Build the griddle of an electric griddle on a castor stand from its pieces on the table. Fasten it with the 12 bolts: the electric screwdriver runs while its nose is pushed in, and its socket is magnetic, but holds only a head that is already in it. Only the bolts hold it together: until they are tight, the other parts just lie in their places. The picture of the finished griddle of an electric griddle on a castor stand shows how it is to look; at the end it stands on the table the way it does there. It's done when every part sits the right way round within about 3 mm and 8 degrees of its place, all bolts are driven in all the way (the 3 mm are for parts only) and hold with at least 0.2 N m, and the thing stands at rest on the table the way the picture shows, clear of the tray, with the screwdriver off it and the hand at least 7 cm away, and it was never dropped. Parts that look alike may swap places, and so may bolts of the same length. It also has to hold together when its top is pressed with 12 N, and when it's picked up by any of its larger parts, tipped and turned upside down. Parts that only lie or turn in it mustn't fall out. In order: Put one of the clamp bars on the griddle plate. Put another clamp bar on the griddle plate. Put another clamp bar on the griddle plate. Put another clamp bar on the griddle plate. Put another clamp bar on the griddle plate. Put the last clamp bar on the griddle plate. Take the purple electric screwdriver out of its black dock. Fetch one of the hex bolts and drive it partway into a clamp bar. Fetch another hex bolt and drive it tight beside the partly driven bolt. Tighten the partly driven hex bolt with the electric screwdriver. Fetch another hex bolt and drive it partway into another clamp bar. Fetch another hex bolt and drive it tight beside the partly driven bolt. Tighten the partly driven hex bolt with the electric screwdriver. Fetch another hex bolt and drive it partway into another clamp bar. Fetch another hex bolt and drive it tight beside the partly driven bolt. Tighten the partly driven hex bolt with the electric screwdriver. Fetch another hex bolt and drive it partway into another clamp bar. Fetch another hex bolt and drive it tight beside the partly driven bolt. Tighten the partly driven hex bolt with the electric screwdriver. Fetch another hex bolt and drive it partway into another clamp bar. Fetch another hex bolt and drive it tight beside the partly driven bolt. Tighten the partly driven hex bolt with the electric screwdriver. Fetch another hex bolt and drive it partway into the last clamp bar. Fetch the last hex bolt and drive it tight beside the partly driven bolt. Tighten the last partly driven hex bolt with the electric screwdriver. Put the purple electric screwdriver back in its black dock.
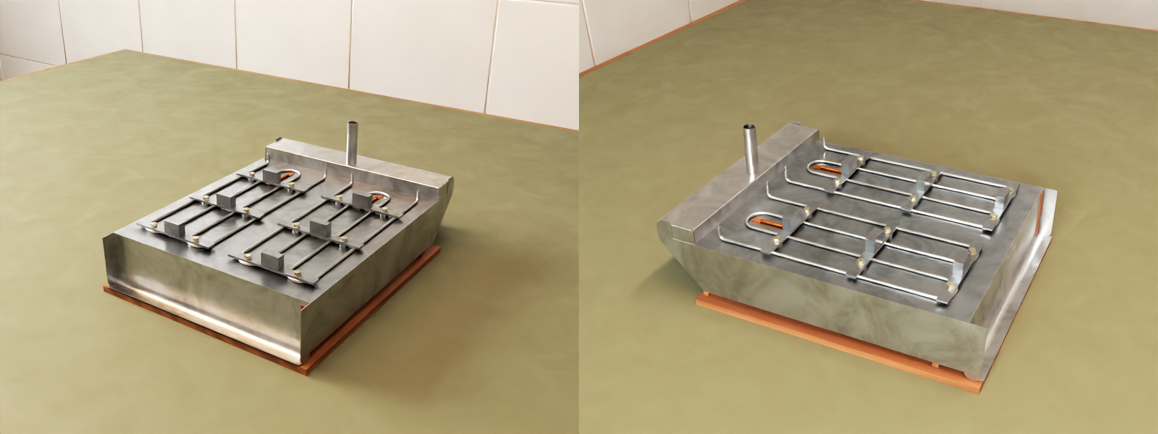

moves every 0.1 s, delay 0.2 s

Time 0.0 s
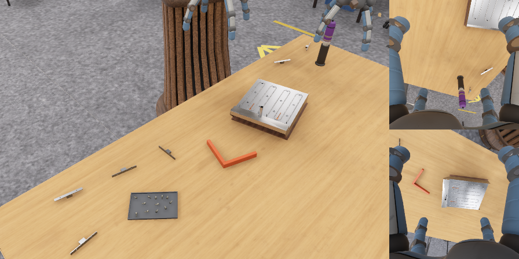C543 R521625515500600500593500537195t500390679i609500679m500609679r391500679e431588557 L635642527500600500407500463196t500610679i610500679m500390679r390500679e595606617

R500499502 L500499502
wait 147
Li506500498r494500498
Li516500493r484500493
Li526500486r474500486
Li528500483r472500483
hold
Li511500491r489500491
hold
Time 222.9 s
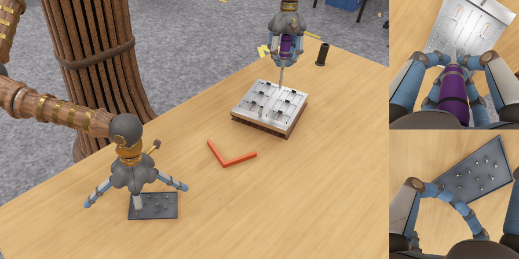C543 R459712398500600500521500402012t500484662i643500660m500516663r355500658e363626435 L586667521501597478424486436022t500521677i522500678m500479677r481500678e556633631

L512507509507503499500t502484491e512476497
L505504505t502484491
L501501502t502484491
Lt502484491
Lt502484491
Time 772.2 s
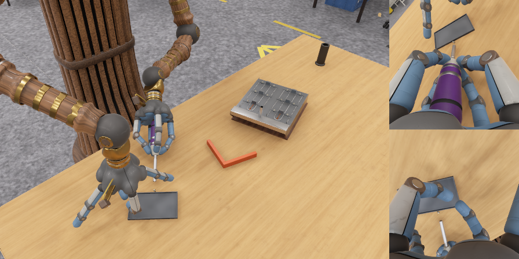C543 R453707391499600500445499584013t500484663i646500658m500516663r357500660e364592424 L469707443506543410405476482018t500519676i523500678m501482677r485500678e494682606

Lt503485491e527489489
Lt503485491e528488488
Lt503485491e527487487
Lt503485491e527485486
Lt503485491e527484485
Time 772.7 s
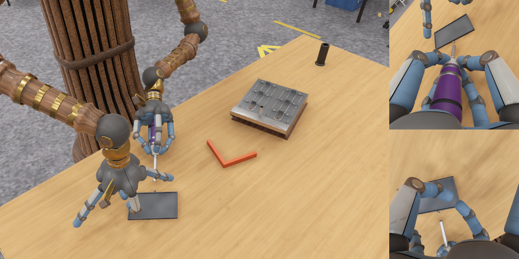C543 R453707391499600500445499584013t500484663i646500658m500516663r357500660e364592423 L469707443507543410405476481018t500519676i523500678m501482677r485500678e505678603

Lt503485491e526483484
Lt503485491e525482483
Lt503485491e522483484
Lt503485491e513490489
Lt503485491
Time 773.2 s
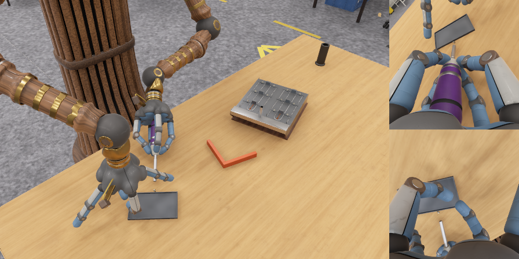C543 R453707391499600500445499584013t500484663i646500658m500516663r357500660e364592424 L468707443506543410405476482018t500519676i523500678m501482677r485500678e518670596

Lt503485491
Lt503485491
Lt503485491
Lt503485491
Lt503485491
Lt503485491
Lt503485491
Lt503485491
Lt503485491
Lt503485491
Lt503485491
Lt503485491
Lt503485491
Lt503485491
Lt503485491
R501499502500503500500t500497500m500503500 L502497504t503485491
R502499504500508500500 L504496509500499502500t503485491e498503510
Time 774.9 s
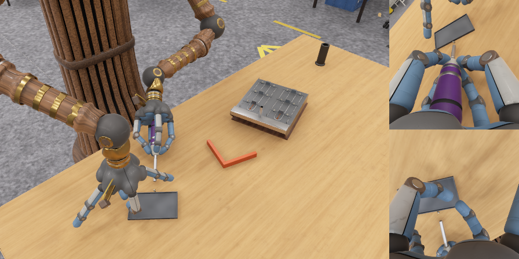C543 R453707391499600500445499584013t500484663i646500658m500516663r357500660e364592423 L469707443506543410405476482018t500519676i523500678m501482677r485500678e521667594

R504500506500516500500e506502500 L510494516500497504500t503485491e494508523
R507501509499524500500 L516491524499496506500t503485491
R508502511499530500500 L520489530499496508500t503485491
R509503512500534500500e509507501 L522489535500495509500t503485491e513495536
R510503512500536500500 L523490537500495509500t503485491
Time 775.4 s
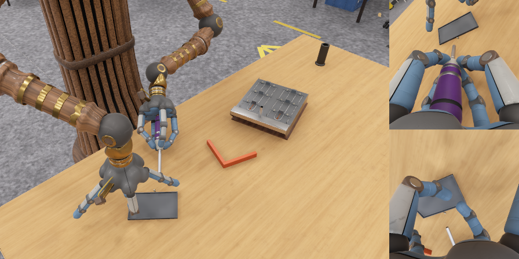C543 R455707393499600500466500594019t500481663i646500658m500519663r357500660e365593423 L473705449507543410407470479018t500519676i523500678m501482677r485500678e520670603

R511503512500537500500 L524491537500495510500t503485491
R510503512500536500500e509508501 L524491537500495510500t503485491e503496544
R509502511500535500500 L525490538500495509500t503485491e497497546
R509502511500535500500 L525490537500494509500t503485491e494496545
R510503512500536500500 L522491535500495510500t503485491e488497543
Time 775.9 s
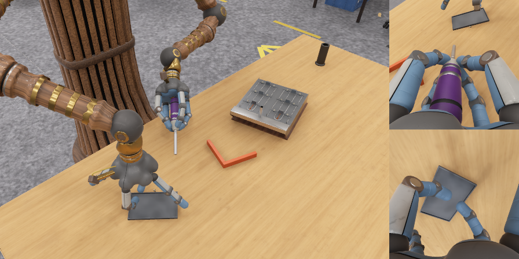C543 R460710399499600500533500594019t500481663i646500658m500519663r357500660e368596424 L485700469507543410416454471018t500519676i523500678m501482677r485500678e524667626

R510504512500538500500 L518492531500496508500t503485491e485499538
R510504512499538500500 L513494522501497505500t503485491e488500525
R510504512499537500500 L507496512501498503500t503485491
R510504511500535500500 L502498505t503485491
R509503509500529500500e509508502 Lt503485491
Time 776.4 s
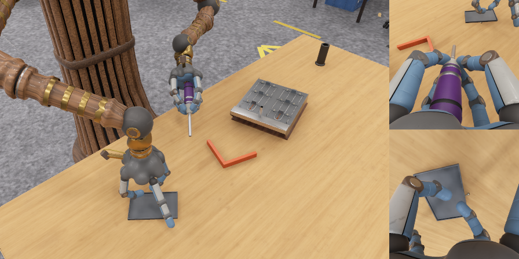C543 R466712404499600500587501550019t500481663i646500658m500519663r357500660e372601425 L496695485508544411427442465018t500519676i523500678m501482677r485500678e518666649

R505502508500520500500 Lt503485491r510500494
R502500505500512500500 Lt503485492
Lt503485492
R500498501500501500500 L500499502t503485492r510500495
Lt503485491m508524484
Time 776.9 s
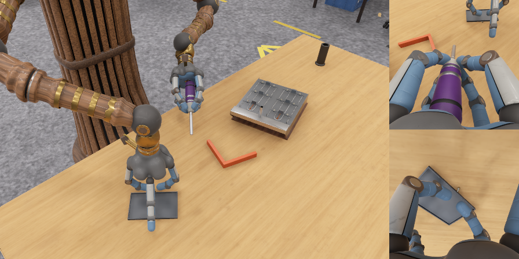C543 R470714408499600500600501504019t500481663i646500658m500519663r357500660e374604426 L497695486508545411428441464018t500519676i523500678m501482677r485500677e518666650

Lt503485491
Lt503485491
Lt503485491
Lt503485491
Lt503485491
Lt503485491
Lt503485491
R500500502 Lt503485491
R500502503 Lt503485491
R499505506 Lt503485491
R500508509 Lt503485491
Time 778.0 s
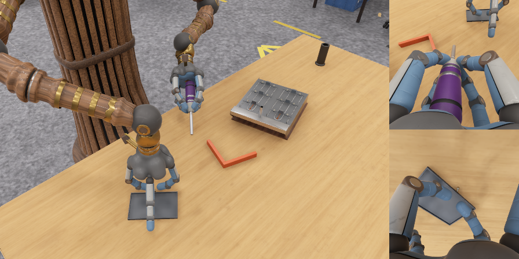C543 R470714409499600500600501503019t500481663i646500658m500519663r357500660e375605426 L497695486508545411428441464018t500519677i523500678m501482677r485500678e518666650

R500510510 Lt503485491
R500509507 Lt503485491
R500507504 Lt503485491
R500504500 Lt503485491
R500502497 Lt503485491
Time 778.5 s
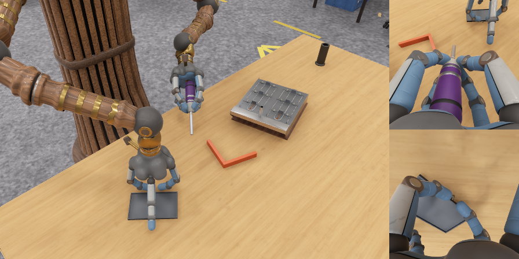C543 R470719412499600500600501503019t500481663i646500658m500519663r357500660e375608427 L497695486508545411428441464018t500519677i523500678m501482677r485500678e518666650

R500500496 Lt503485491
R500499495 Lt503485491
R500499494e504498500 Lt503485491
R500499493 Lt503485491
R500499491m499500500 Lt503485491
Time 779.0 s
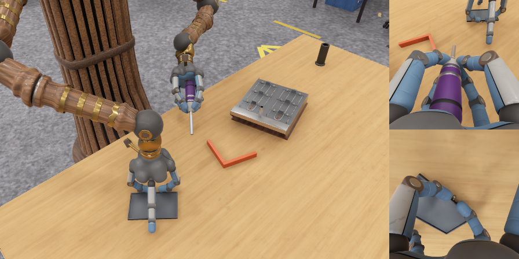C543 R470720411499600500600501503018t500481663i646500658m501519663r357500660e376609427 L497695486508545411428441464018t500519677i523500678m501482677r485500678e518666650

R499499490 Lt503485491
R499500490m498501500 Lt503485491
R499499492 Lt503485491
R499499496t500499501m498501501 Lt503485491
R499498501 Lt503485491
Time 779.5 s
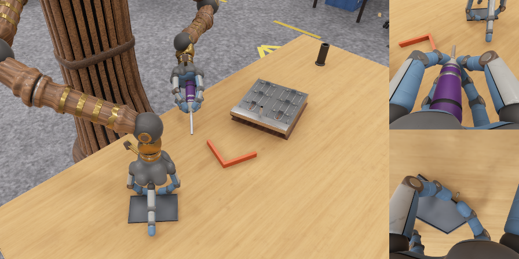C543 R470720408499600501600501503018t500481662i646500658m501519662r357500660e377608427 L497695486508545411428441464018t500519677i523500678m501482677r485500678e518666650

R498494504 Lt503485491
R498489506m498501501 Lt503485491
R499484506m499500500 Lt503485491
R499483505m501500500 Lt503485491
R500487504e500492498 Lt503485491
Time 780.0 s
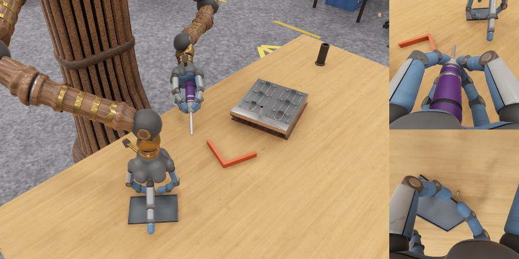C543 R470717409499600500600501503020t500480663i646500658m499520663r357500660e375607426 L497695486508545411428441464018t500519677i523500678m501482677r485500678e518666650

R501491503 Lt503485491
Lt503485491
Lt503485491
Lt503485491
Lt503485491
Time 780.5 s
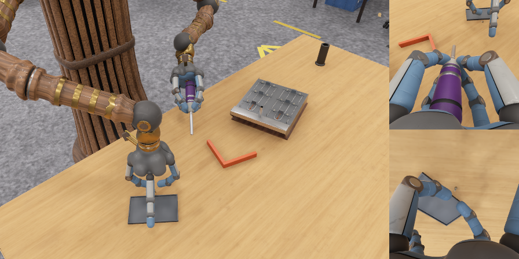C543 R470712410499600500600501503020t500480663i646500658m500520663r357500660e374603425 L497695486508545411428441464018t500519677i523500678m501482677r485500678e518666650

Lt503485491
Lt503485491
Lt503485491
Lt503485491
Lt503485491
Lt503485491
Lt503485491
Lt503485491
R500499501500499499500t500501499m500499499r497500498 Lt503485491
R500499500500497499500t500504498i498500502m500495497r499500499 Lt503485491
R500500500500493500500t500507495i494500505m500489493r503500502 Lt503485491
R501500499500489500500t500510493i493500506m500484489r508500506 Lt503485491
R502501498500486500500t500509494i492500506m500487491r508500506 Lt503485491
R502501497499485500500t500504498i492500506m500494497r508500506 Lt503485491
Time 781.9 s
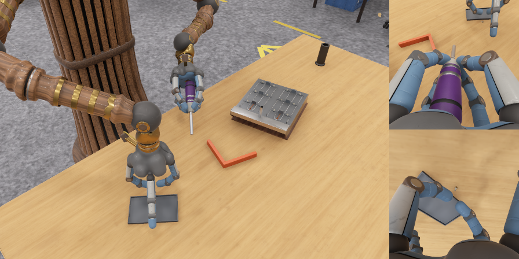C543 R470712410500600500600500509011t500484661i644500659m500515660r356500660e374604425 L497695486508545411428441464018t500519677i523500678m501482677r485500678e518666650

R501501498499486500500t500494506i507500494m500510509r492500494e507497500 Lt503485491
R500500499500490500500 Lt503485491
R500499500500495500500 Lt503485491
Lt503485491
Lt503485491
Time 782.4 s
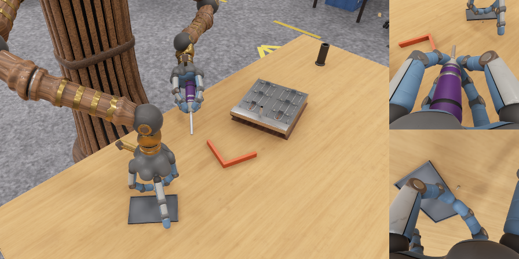C543 R471713408499600500594500533007t500486661i643500660m500512661r357500660e376602425 L497695486508545411428441464018t500519677i523500678m501482677r485500678e518666650

Lt503485491
Lt503485491
Lt503485491
Lt503485491
Lt503485491
Lt503485491
Lt503485491
Lt503485491
Lt503485491
Lt503485491
R499500502 Lt503485491
R499503503 Lt503485491r510499494
R498506504 Lt503485491
R498509505 Lt503485491
R499511505 Lt503485491
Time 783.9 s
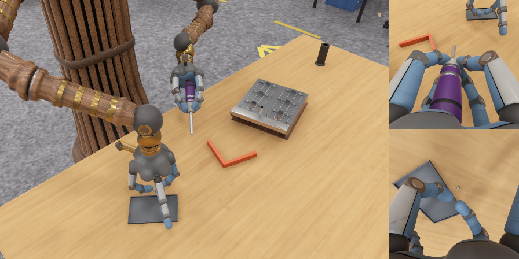C543 R471714408500600500594500534012t500484663i646500658m500516663r354500658e376603425 L497695486508545411428441464018t500519677i523500678m501482677r485500678e518666650

R499511504 Lt503485491
R499508503 Lt503485491
R499505502 Lt503485491i463499474
Lt503485491
Lt503485491
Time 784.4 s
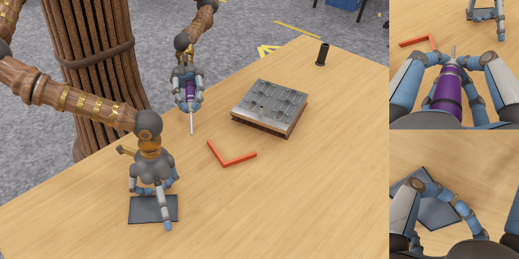C543 R471720410500600500594500534012t500484663i646500658m500516663r354500658e376607426 L497695486508545411428441464018t500519677i523500678m501482677r485500677e518666650

R500499501t500502500m500498500 Lt503485491
Rt500505500m500495500 Lt503485491r510500495
Rt500505500m500495500 Lt503485491
Rt500505500m500495500 Lt503485491
Rt500505500m500495500 Lt503485491r510500494
Rt500505500m500495500 Lt503485491
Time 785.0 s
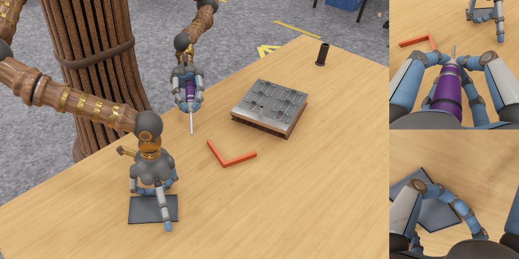C543 R471720410500600500594500534006t500487663i646500658m500513663r354500658e376607427 L497695486508545411428441464018t500519677i523500678m501482677r484500678e518666650

Rt500502498i498500502m500496497r501500501 Lt503485491
Rt500503498i493500506m500495496r504500504 Lt503485491
Rr507500506 Lt503485491
Ri493500506m500496498r507500506 Lt503485491
Ri493500505r506500505 Lt503485491
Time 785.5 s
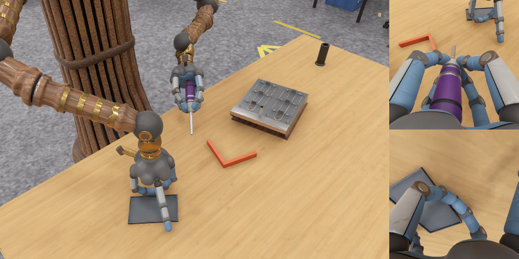C543 R471720410500600500594500534000t500493662i644500659m500507662r356500659e376607427 L497695486508545411428441464018t500519677i523500678m501482677r484500677e518666650

Lt503485491
Ri497500502 Lt503485491
R500497500i495500503m500497498 Lt503485491
R500494500t500502498 Lt503485491
R500490500 Lt503485491
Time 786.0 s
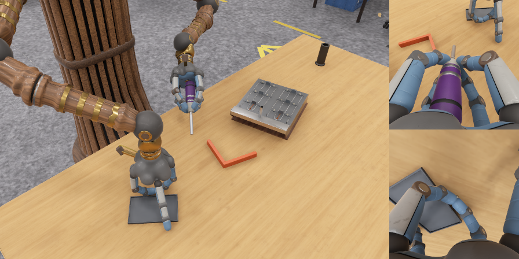C543 R471720410500600500594500534000t500493663i636500666m500507663r363500665e376607427 L497695486508545411428441464018t500519677i523500678m501482677r484500677e518666650

R500488499i498500501r499500499e502492497 Lt503485491
R501487497 Lt503485491
R502488496i501500500 Lt503485491
R501490497m500498498 Lt503485491
R501494498i501500499r496500497 Lt503485491
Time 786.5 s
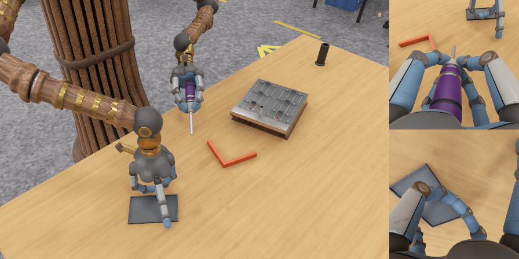C543 R471716409500600500594500534000t500493663i630500669m500507663r365500667e376604425 L497695486508545411428441464018t500519677i523500678m501482677r484500677e518667650

R500497500 Lt503485491
Rm500498499 Lt503485491
Ri501500499 Lt503485491
Lt503485491
Lt503485491
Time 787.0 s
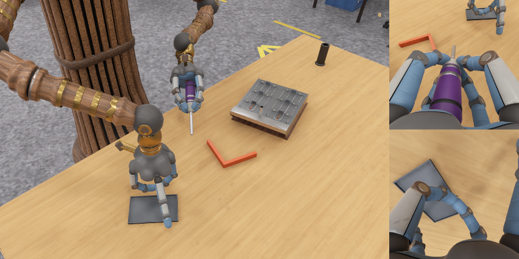C543 R471713408500600500594500534000t500493663i632500668m500508663r362500665e376603425 L497695486508545411428441464018t500519677i523500678m501482677r484500677e518666650

Lt503485491
R499499501500502500500 Lt503485491
R499499501500504500500 Lt503485491
R498500501500507500500i501500500 Lt503485491
R497501501500510500500 Lt503485491
R497502502500512500500 Lt503485491
R497503503500514500500e501504501 Lt503485491
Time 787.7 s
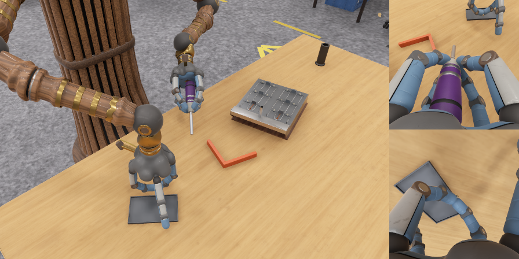C543 R471713408500600500596500528000t500493663i633500667m500508663r362500664e376603425 L497695486508545411428441464018t500519677i523500678m501482677r484500677e518666650

R497506503500512500500 Lt503485491
R498509502500508500500 Lt503485491
R499510501 Lt503485491
R500508501499501500500 Lt503485491
R500505502 Lt503485491
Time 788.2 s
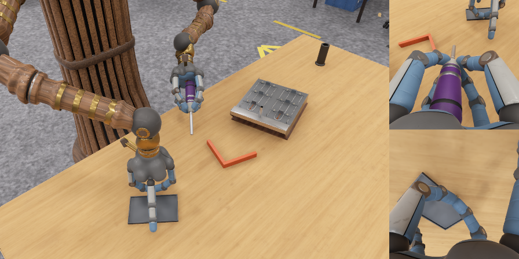C543 R470717409500600500600500507000t500493663i633500667m500508663r362500664e375606426 L497695486508545411428441464018t500519677i523500678m501482677r484500677e518666650

R500502501 Lt503485491
Lt503485491
R500499501 Lt503485491
Lt503485491
Lt503485491
Lt503485491
Rt500501499m500499500 Lt503485491
Rt500499500m500499500 Lt503485491r510499495
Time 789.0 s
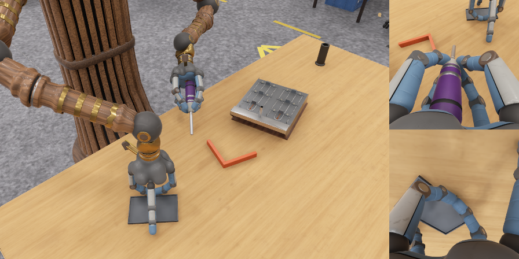C543 R470720409499600500600501506000t500493663i634500667m500508663r362500664e375608427 L497695486508545411428441464018t500519677i523500678m501482677r484500677e518666650

Rm500501500 Lt503485491
Rt500498500m500502500 Lt503485491
Rt500498500m500504500 Lt503485491
Rt500497500m500504500 Lt503485491
Rt500493500i505500496m500507500r497500497 Lt503485491
Ri509500493r495500495 Lt503485491
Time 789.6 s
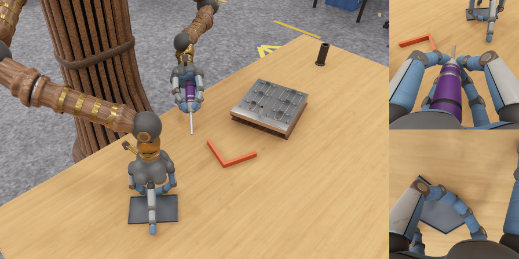C543 R470720409499600500600501506000t500491663i634500667m500509663r362500664e375608427 L497695486508545411428441464018t500519677i523500678m501482677r484500678e518666650

Ri510500492 Lt503485491
Ri507500494r491500492 Lt503485491
Ri504500496r492500493 Lt503485491
Lt503485491
Ri502500499r497500497 Lt503485491
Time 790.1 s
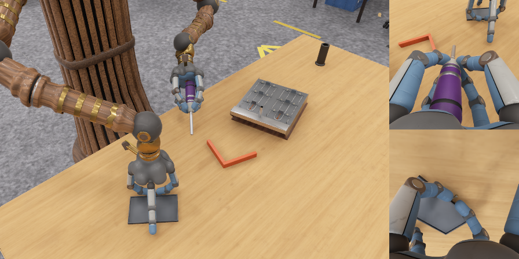C543 R470720409499600500600501506012t500484663i643500660m500516663r361500664e375608427 L497695486508545411428441464018t500519677i523500678m501482677r484500678e518666650

R499498501r495500496 Lt503485491
R499496501 Lt503485491
R500493500r495500496 Lt503485491
R500490500r496500496 Lt503485491
R500488499r498500498 Lt503485491
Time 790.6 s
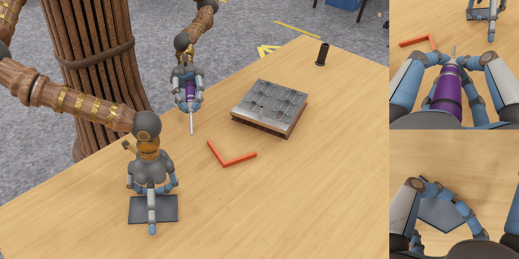C543 R470719408499600500600501506012t500484663i646500657m500516663r356500660e375608426 L497695486508545411428441464018t500519677i523500678m501482677r484500678e518666650

R500488498 Lt503485491
R500490497e503494499 Lt503485491
R500493498 Lt503485491
Lt503485491
Lt503485491
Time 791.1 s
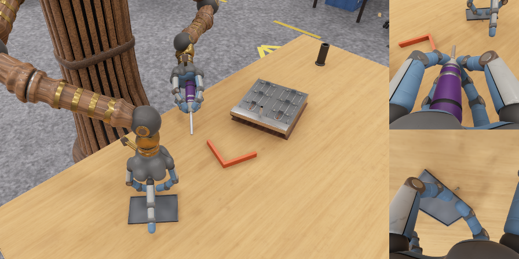C543 R470713407500600500600500506012t500484663i646500658m500516663r354500657e375605426 L497695486508545411428441464018t500519677i523500678m501482677r484500678e518666650

Lt503485491
Lt503485491
Lt503485491
Lt503485491
Lt503485491
Lt503485491
Lt503485491
Lt503485491
Lt503485491r510500495e507497497
Lt503485491e513494495
Lt503485491
Lt503485491
Lt503485491
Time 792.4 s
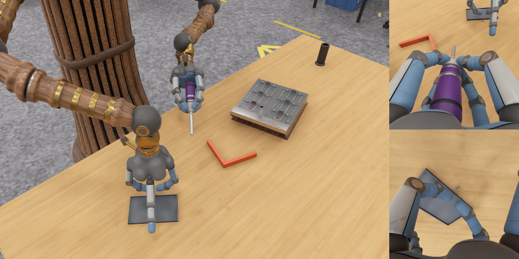C543 R470713407499600500600501506012t500484663i646500658m500516663r354500657e375604426 L497695486508545411428441464018t500519677i523500678m501482677r485500678e520665649

Lt503485491r510500494
Lt503485491
Lt503485491
Lt503485491
Lt503485491
Lt503485491
R499499501 Lt503485491
R498498499500496500500 L497499497t503485491
R497498498500490500500 L494499492t503485491e490510490
R495497495500480500500 L488501483t503485491e474521483
R492495492500472500500 L482503475500499500500t503485491e462528476
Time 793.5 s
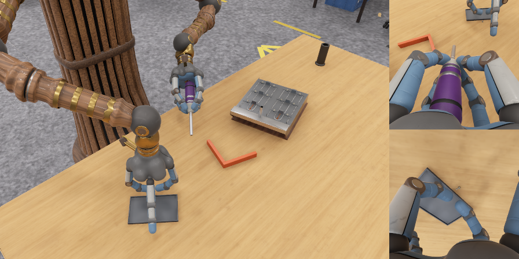C543 R470713406499600500599501511012t500484663i646500658m500516663r354500657e374604426 L497695485508545411428441464018t500519677i523500678m501482677r485500677e520665649

R490495490500466500500 L477504466t503485491
R489495489500463500500e497492498 L474505460500499500500t503485491
R490495488500462500500 L472506460t503485491
R490495488500462500500e498493498 L472505463500499500500t503485491
R490495490500463500500 L473505465t503485491
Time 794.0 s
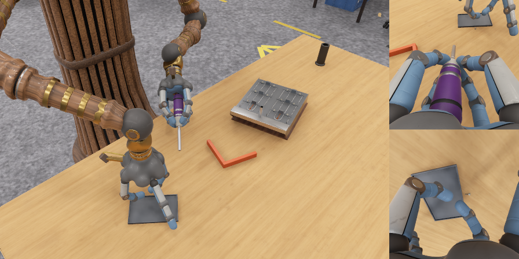C543 R465711401499600500576501565012t500484663i646500658m500516663r354500657e372600425 L485699467509545411428441463018t500519677i523500678m501482677r485500677e503678634

R490493491500465500500 L475506465500499500500t503485491
R490493491500465500500e497493499 L476507465t503485491
R489494490500463500500 L477507468t503485491
R489495489500462500500 L483507478499499500500t503485491
R490495489499462500500e497495500 L489507488t503485491
